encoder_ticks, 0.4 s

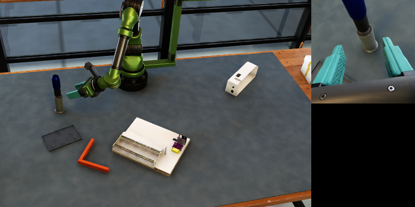R joints 9 19 -17 125 -81 74 -58, 210 -297 149, -42 -72 -55, -83 55 -9, 60. Camera 1477 -307 1243, -70 21 -68, 23 97 7
2155,2269,1851,3465,1125,2885,1391,60

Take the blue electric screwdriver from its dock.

2167,2296,1823,3487,1054,2862,1382,60
